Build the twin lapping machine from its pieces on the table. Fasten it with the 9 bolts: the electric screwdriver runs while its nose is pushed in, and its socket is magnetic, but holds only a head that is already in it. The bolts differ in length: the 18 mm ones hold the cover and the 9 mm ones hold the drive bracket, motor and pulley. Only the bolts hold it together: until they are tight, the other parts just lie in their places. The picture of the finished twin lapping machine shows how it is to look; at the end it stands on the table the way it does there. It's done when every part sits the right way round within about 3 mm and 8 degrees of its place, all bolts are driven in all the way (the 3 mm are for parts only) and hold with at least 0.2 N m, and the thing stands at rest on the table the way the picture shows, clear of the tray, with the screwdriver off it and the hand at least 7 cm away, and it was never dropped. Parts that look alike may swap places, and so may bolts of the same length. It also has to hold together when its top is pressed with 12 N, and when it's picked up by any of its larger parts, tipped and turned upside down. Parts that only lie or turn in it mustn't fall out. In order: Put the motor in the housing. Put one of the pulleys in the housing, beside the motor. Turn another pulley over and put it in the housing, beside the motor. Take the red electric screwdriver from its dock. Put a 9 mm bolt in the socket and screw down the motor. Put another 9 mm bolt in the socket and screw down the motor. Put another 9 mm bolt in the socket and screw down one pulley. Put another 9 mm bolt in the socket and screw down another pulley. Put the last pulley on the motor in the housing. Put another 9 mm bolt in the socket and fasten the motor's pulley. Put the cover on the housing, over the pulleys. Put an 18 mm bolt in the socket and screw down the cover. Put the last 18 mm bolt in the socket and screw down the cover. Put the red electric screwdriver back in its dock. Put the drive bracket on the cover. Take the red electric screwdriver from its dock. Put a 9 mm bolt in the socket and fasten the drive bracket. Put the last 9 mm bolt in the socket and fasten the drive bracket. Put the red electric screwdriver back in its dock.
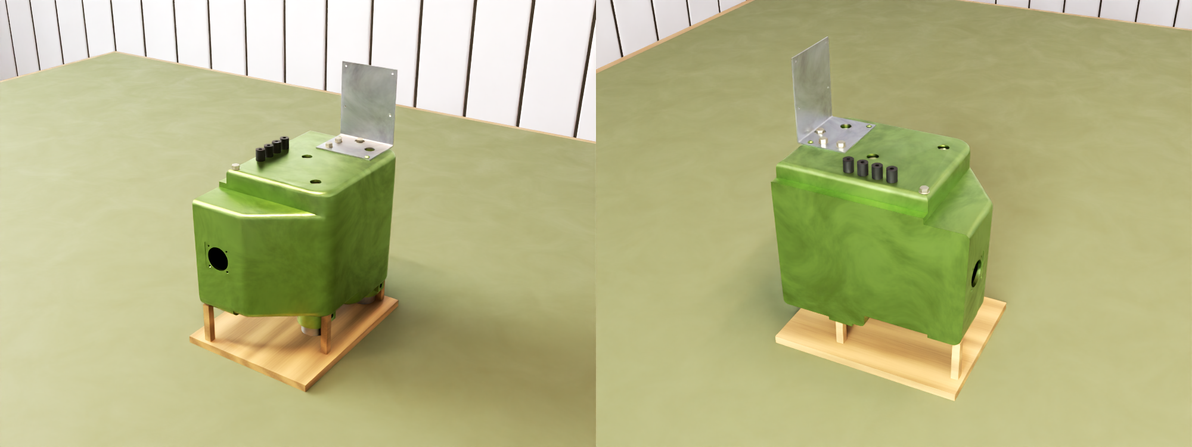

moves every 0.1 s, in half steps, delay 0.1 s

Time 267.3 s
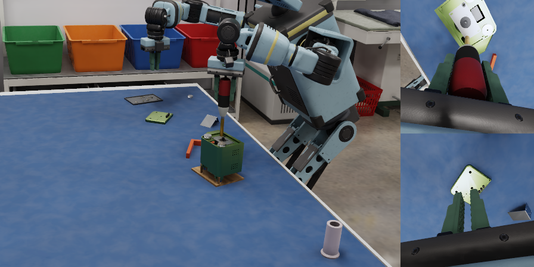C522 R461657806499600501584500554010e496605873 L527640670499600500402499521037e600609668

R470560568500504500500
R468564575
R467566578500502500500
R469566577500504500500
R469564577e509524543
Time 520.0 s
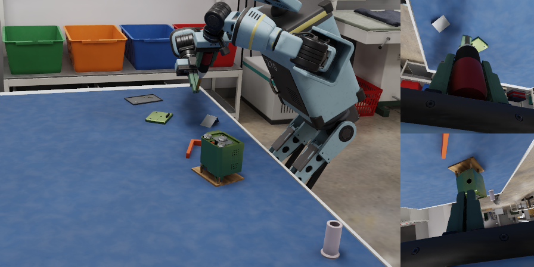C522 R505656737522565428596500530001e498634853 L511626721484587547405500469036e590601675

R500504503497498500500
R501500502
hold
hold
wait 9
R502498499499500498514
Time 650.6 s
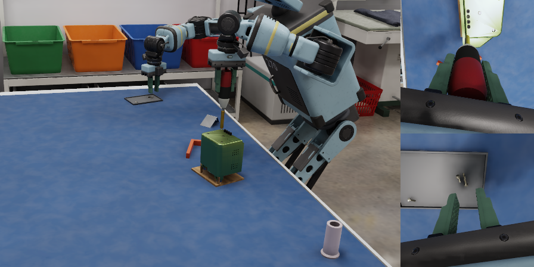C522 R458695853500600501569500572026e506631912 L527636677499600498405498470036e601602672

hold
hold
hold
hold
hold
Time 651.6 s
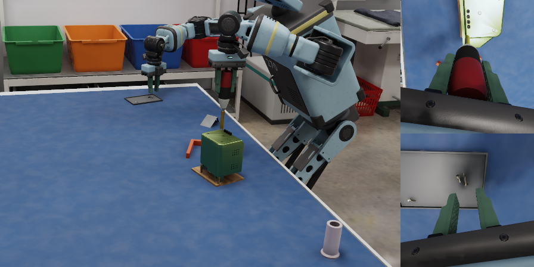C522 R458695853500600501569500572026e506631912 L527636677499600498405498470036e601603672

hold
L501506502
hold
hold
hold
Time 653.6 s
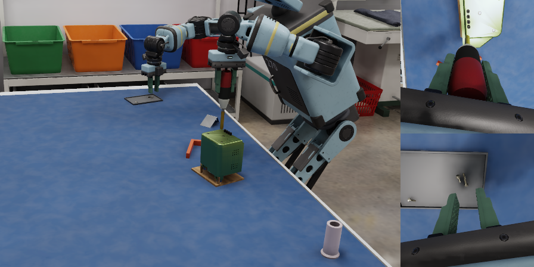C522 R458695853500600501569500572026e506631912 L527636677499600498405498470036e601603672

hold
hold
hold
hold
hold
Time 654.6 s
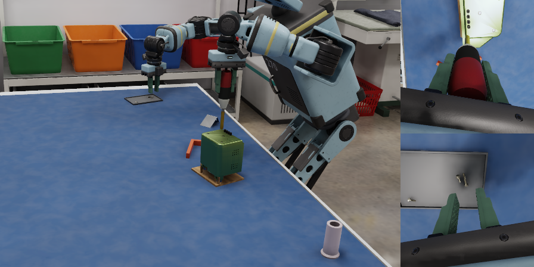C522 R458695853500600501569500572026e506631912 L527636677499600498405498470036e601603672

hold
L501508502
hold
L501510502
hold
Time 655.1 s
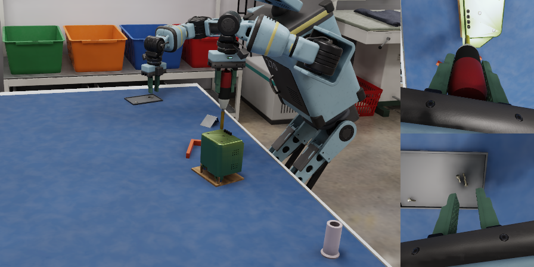C522 R458695853500600501569500572026e506631912 L527636677499600498405498470036e601603672

L502510503
hold
hold
L501508502
Le493522497
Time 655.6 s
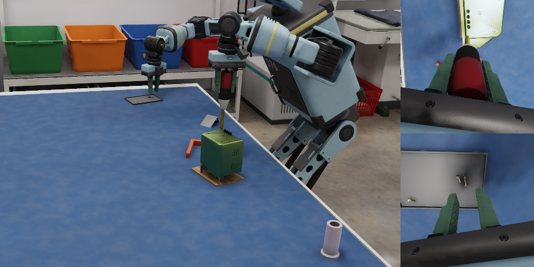C522 R458695853500600501569500572026e506631912 L527636678499600497405498470036e601603672

L501510502
hold
hold
L501510502
hold
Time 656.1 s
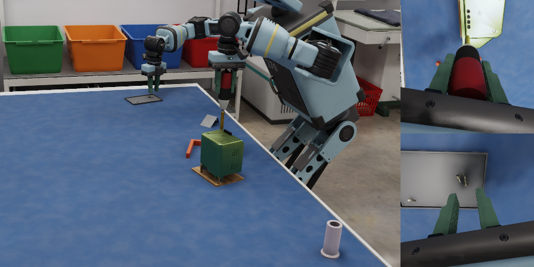C522 R458695853500600501569500572026e506632912 L527637677499600498405498469036e601605671

R500504500500500500495
R500510500 L501512502
R500516500500500500494
R500522500
R500526500500500500496
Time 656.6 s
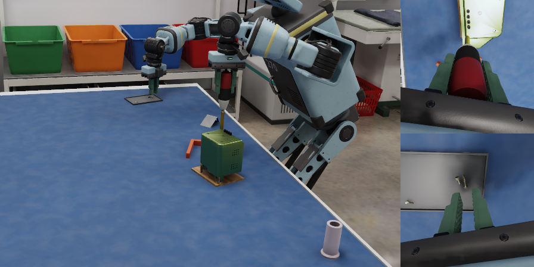C522 R458697853500600501569500572016e506633912 L527637677499600498405498470036e601605671

R500524500
R500516497
R500510497
R499506498
hold
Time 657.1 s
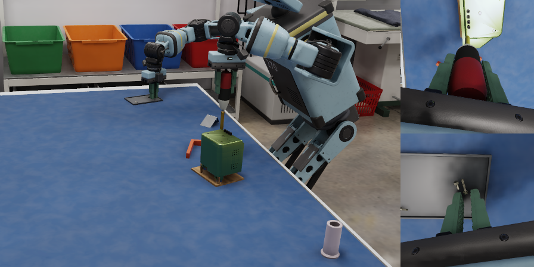C522 R458702853500600501569500572012e507635912 L527637677499600498405498470036e601605671

hold
R502500499500500500496
hold
hold
R498500501500500500497
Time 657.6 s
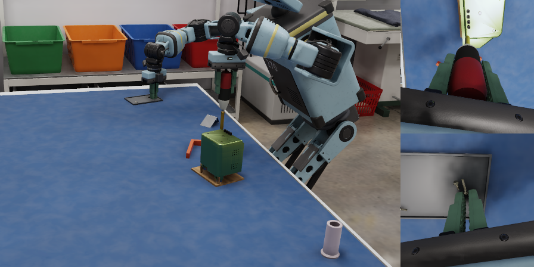C522 R458703853500600501569500572007e507635912 L527637677499600498405498470036e601605671

hold
hold
R500500497
R504502495
R506502491
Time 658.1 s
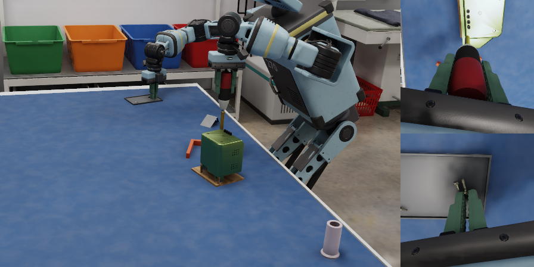C522 R458703852500600501569500572006e507635912 L527637677499600498405498470036e601605671

R509500486
R512500482
R508500484
R506502488500500500507
hold
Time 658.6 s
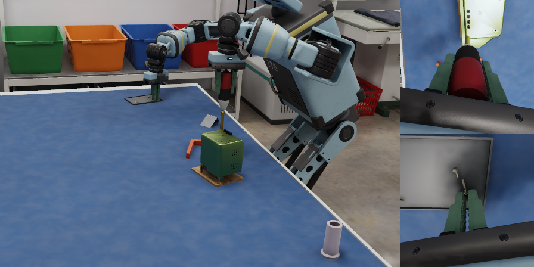C522 R461703849500600501569500572006e506635910 L527637677499600498405498470036e601605671

hold
hold
hold
R497498502
R492494506
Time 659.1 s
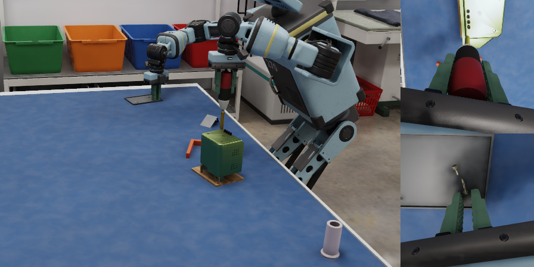C522 R461703848500600501569500572013e506636910 L527637677499600498405498470036e601605671

R487492512
R484490516
R487492512
R490494507
hold
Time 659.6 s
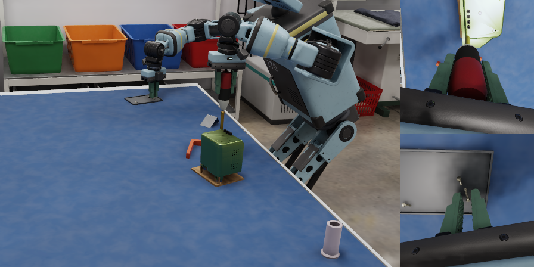C522 R458701852500600501569500572013e506635911 L527637677499600498405498470036e601605671

hold
hold
hold
hold
hold
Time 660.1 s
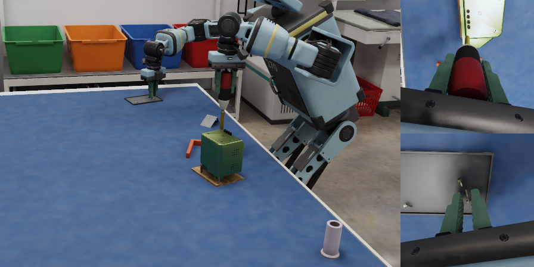C522 R458700852500600501569500572013e506634911 L527637677499600498405498470036e601605671

hold
hold
hold
hold
hold
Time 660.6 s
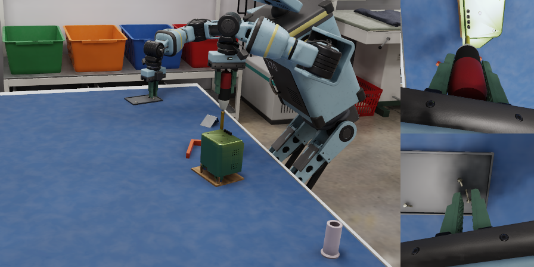C522 R458700852500600501569500572013e506634911 L527637677499600498405498470036e601605671

R497500500500502500496
R498502501
R498506501
R498510501
R500512500
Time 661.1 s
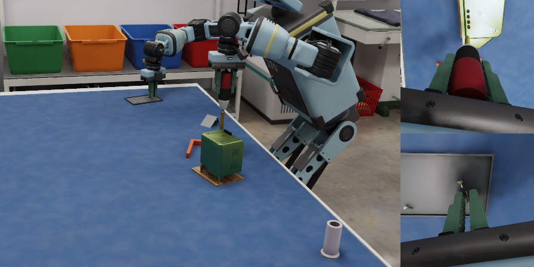C522 R457701852500600501570500571008e506635911 L527637677499600498405498470036e601605671

R500510500
R499510498
hold
R500500500
hold
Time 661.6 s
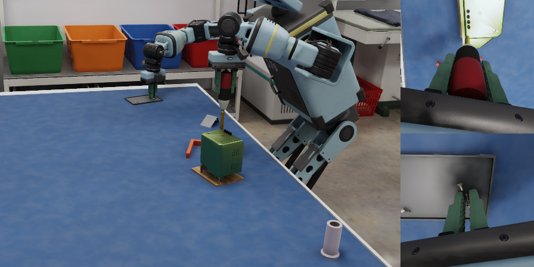C522 R457703852500600501570500571008e506636911 L527637677499600498405498470036e601605671

hold
hold
hold
hold
R499500498500500500497
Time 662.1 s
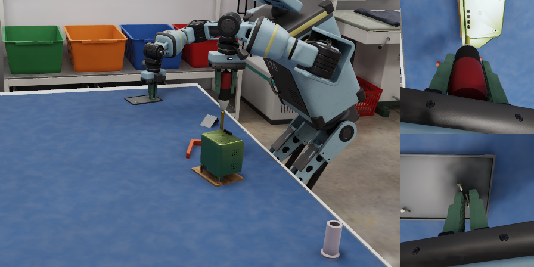C522 R457703852500600501570500571008e506635911 L527637677499600498405498470036e601605671

L501512502
R500502500500500500497
hold
hold
R500502500502500499504
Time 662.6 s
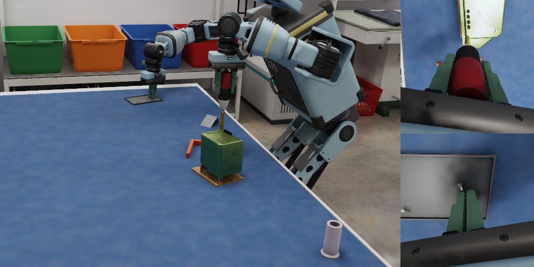C522 R457703852499600501570500571002e506636911 L527637677499600498405498470036e601605671

hold
hold
hold
hold
hold
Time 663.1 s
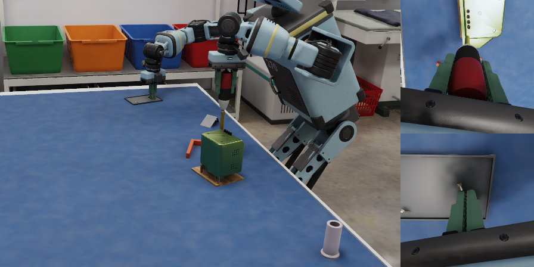C522 R457703852500600501570499571002e506635910 L527637678499600498405498470036e601605671

hold
hold
hold
hold
hold
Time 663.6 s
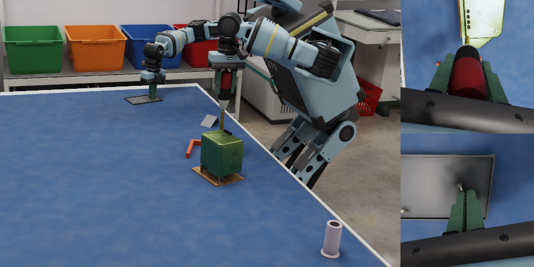C522 R457703852500600501570499571002e506635910 L527637678499600498405498470036e601605671

hold
hold
R499500498 L501508502
R500494500 L501496502502500499500
R500486497 L500482503500500500500
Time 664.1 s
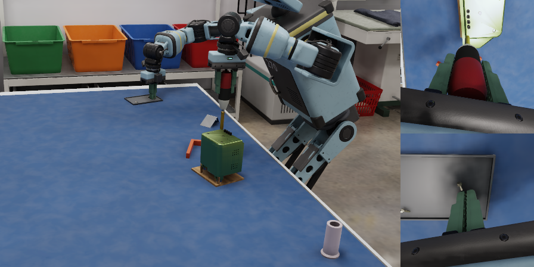C522 R457703852500600501570499571002e506635910 L527636678499600498405498470036e601605671

R503474493 L498474504
R509468481496502498500 L495464514504500502500
R516464464490506497500 L489464530510500503500
R523464444485508496500 L478470548518500504500
R531466423480510492500 L469478569525500507500
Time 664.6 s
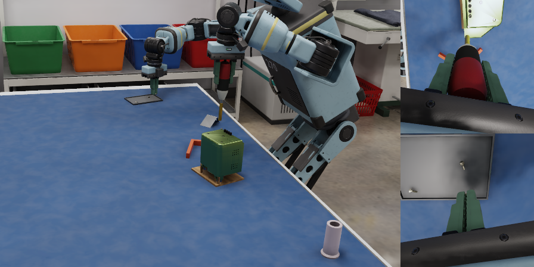C522 R460695846501600496572502569002e505634910 L525629682497600503405498470036e598603672

R536470410477512489500 L462484587529500509500
R541472404476512490500 L460486595533500511500e476500508
R540472402476512490500 L461488600535500511500
R539472403476512488500e488504469 L464488597534502510500
R539470403473512487500 L466492589530502508500
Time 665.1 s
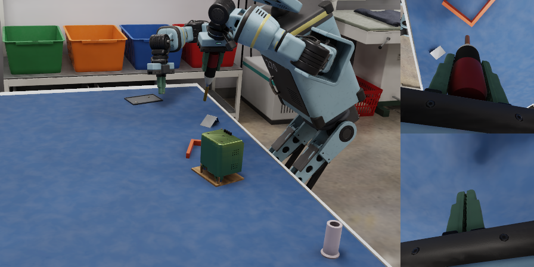C522 R470686820508596474580509559002e503635904 L515625707489594532405499470036e591603675

R540470405475512489500 L470498571525500507500
R541470406476512488500 L479504552516500506500
R540468405477512485500 L489506530510500503500
R540470405477512485500 L495506514
R539470403475512486500
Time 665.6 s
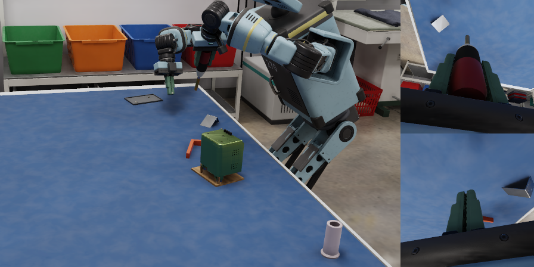C522 R481678794516586452588510547002e499638893 L509626722485587547405500470036e586606676

R539470403475510486500 L501500502
R538468406477510485500e495512452
R539466408477510485500
R541464406477510485500
R541468409478508484500
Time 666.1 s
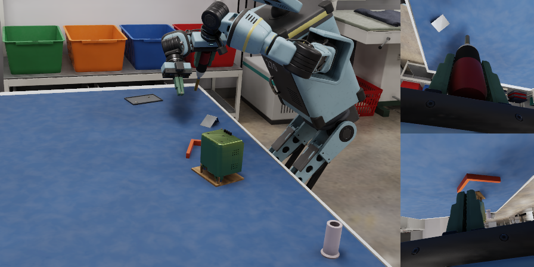C522 R492669767521570432593507536002e498642880 L509626723485587547405500470036e586606676

R537472411479506485500
R535480418483506487500
R530486432489506491500
R523492449491504494500
R512498469 L500498500
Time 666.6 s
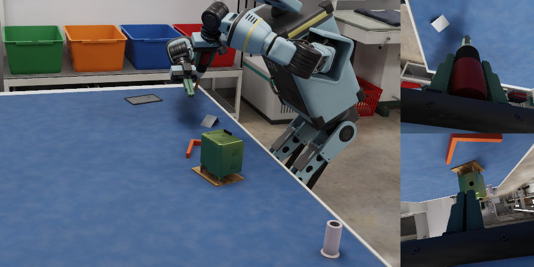C522 R500663746525557422595501531002e499647864 L509627722485587547405500470036e586606676

R506500484
hold
hold
hold
hold
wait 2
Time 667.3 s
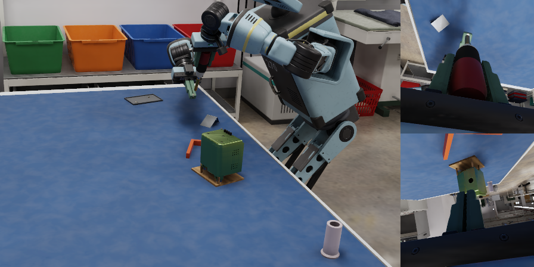C522 R502663742525555420595500530002e500647860 L509627722485587547405500470036e586606676

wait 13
R503496498
R504490495
R504486492
R503488490
R504488492
R504490495
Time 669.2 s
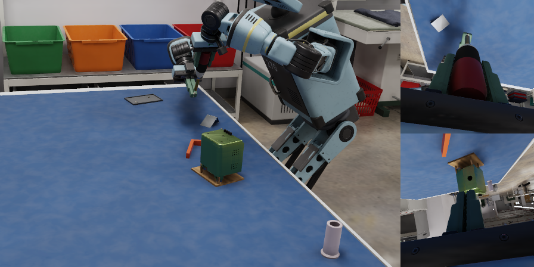C522 R503661740525555420595500530002e499646859 L509627722485587547405500470036e586606676

R502490496
R500492497
R500492497
hold
R500494497
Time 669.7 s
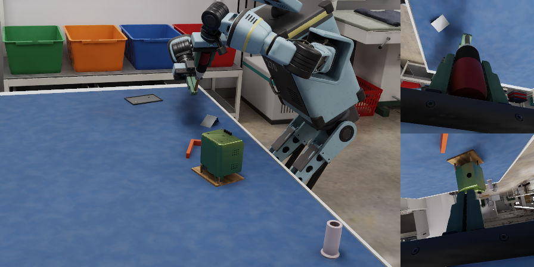C522 R503658739525555420595500530002e499645857 L509627722485587547405500470036e586606676

R500492497
R504488495
R505486494
R504486492
R504486492
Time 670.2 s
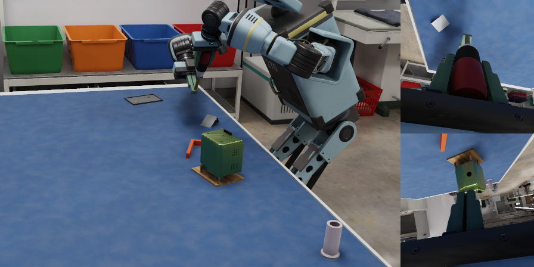C522 R504657738524556421596500530002e499643856 L509626722485587547405500470036e586606676

hold
hold
R502496499
R501502502
R501502504
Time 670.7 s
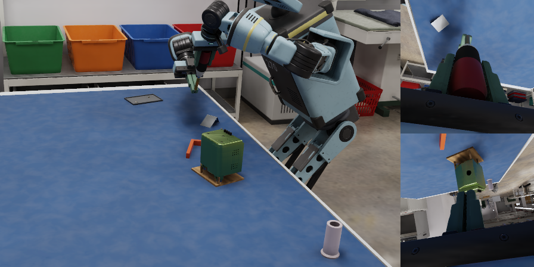C522 R504656737524556421595500530002e499643856 L509626722485587547405500470036e586606676

R501500502
hold
hold
hold
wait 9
R502500499499500498515
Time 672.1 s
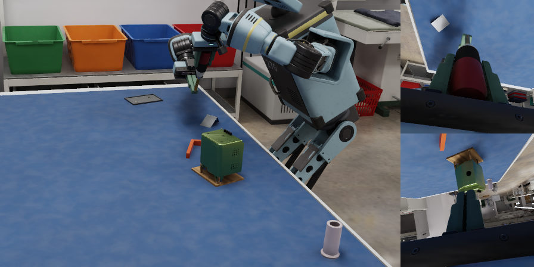C522 R504657738525556421595500530002e499643856 L509626722485587547405500470036e586606676

R500500500499500498512
hold
hold
R500500503 L500494497
R499496508 L501486494
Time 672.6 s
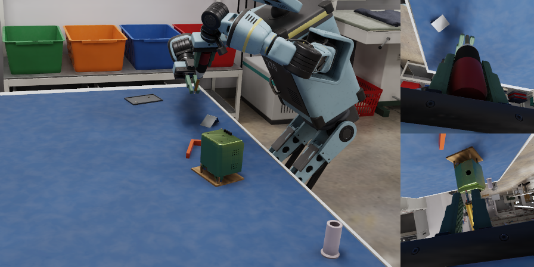C522 R504657738525555420595500530014e499644856 L509627723485587547405500470036e586606676

R496492515501500502500 L505480489e506486501
R491488529504500502500e492484523 L508476480497500500500
R487484544507500503500 L511474465494500499500
R483482562512500503500 L517478446490500497500
R477490578518500504500 L523490426486500495500
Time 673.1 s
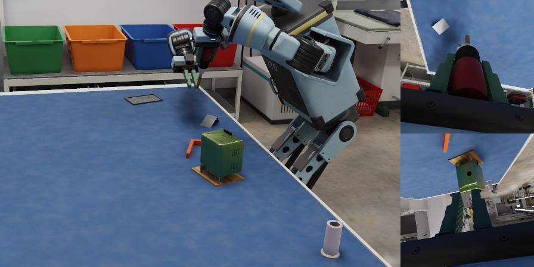C522 R501654746524559422595500530014e498641862 L511622716486589544404500470036e588603676

R471492590522500506500 L529492410482500496500
R468496599526498508500 L532496401479500495500
R470496605529498509500 L534500397478500494500
R470496608529500509500 L534500397480500492500
R468496609530500508500 L534498397480500492500
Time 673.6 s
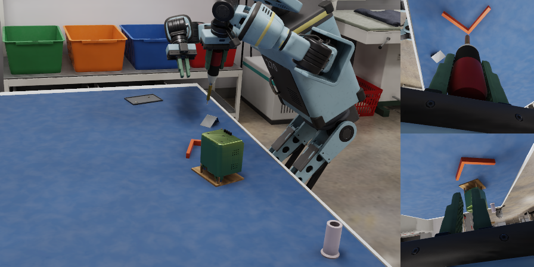C522 R493652773519576438596500530014e496632878 L519621690491596528404500470036e593602674

R469494611530500508500 L534498394478498494500e518488497
R471494610529500509500 L534498394478500494500e520478500
R470496608529498509500 L532500398478500494500
R470496608530498508500e512468548 L528504406478500494500
R470492608530500508500 L523510419482500496500
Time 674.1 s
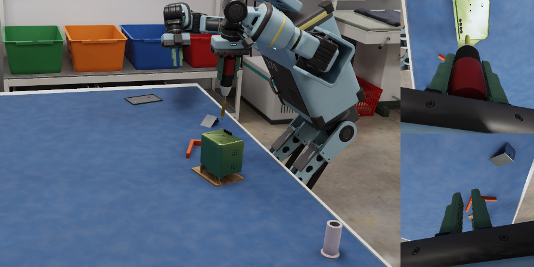C522 R485650803512591460595500530014e498624894 L528621661497600508405500470036e597599674

R470492608530500508500 L517514441488500497500
R470492608529500509500 L513516463492500496500
R466492611530500511500 L506516484
R468494609529500509500 L502512496
R475494595525500507500e517482534 L500504500498500501500
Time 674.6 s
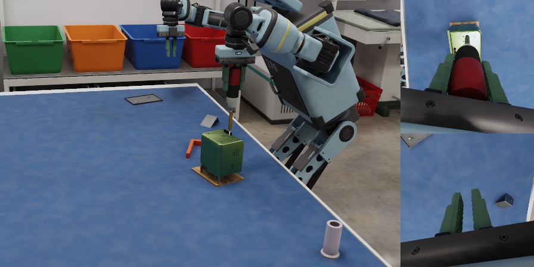C522 R477647833504599486596500529014e503617907 L531626650500600500405500470036e598600673

R479494574522498506500 Le504494499
R486494549515498504500
R493496527510500503500
hold
R500498503
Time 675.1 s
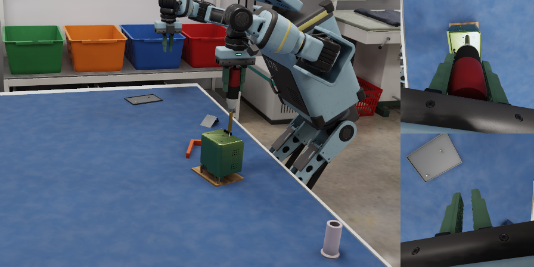C522 R473647848500600501596500530014e507613914 L531626650500600499405499470036e599600673

hold
hold
R500500500
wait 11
L500502500
L500506500
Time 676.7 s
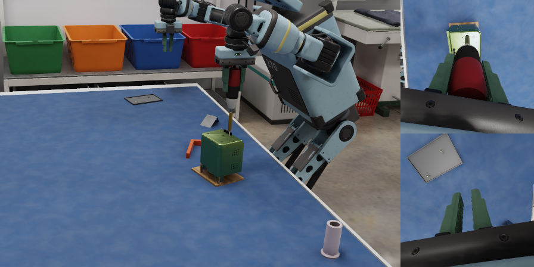C522 R473646848500600501596500530014e507613914 L531626650500600499405499470036e599600673

L500508500
L500508500
L500508500
L500506500
L500504500
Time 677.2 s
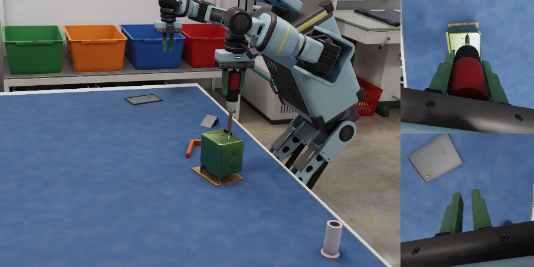C522 R473646848500600501596500530014e507613914 L531629649500600499405499470036e600601672

L500502500
L500502500
hold
hold
hold
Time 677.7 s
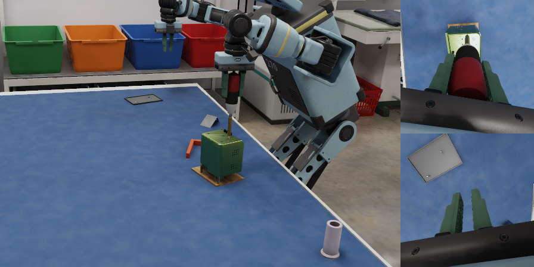C522 R473646848500600501596500530014e507613914 L531630649500600499405499470036e600602672

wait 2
L498498501
hold
L501502502
L501506502
L500510500
L500510500
L500510500
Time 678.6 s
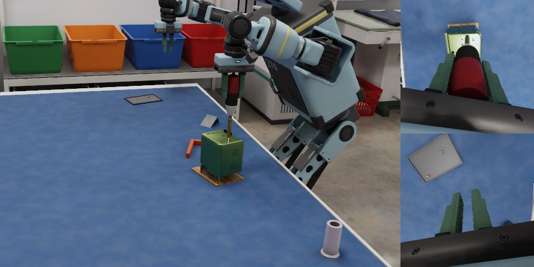C522 R473646848500600501596500530014e507613914 L531632649500600499405499470036e600602672

L500510500
L500510500
L501510502
L500512500
hold
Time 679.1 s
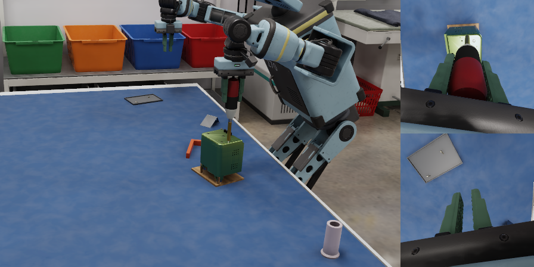C522 R473646848500600501596500530014e507613914 L531635650500600499405499470036e601604672

hold
L500510500
hold
hold
hold
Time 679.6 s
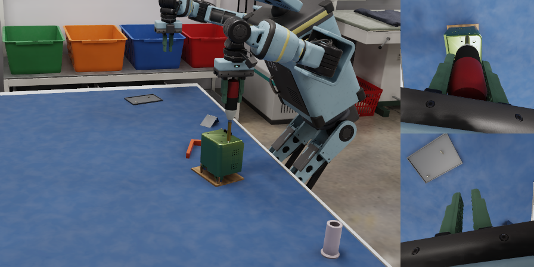C522 R473646848500600501596500530014e507613914 L531635650500600499405499470036e601604671

L500510500
hold
L500510500
hold
L499510498
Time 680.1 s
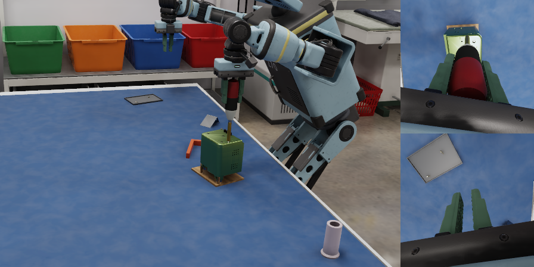C522 R473646848500600501596500530014e507613914 L531635650499600498405499470036e601604671

hold
L500510500
hold
hold
hold
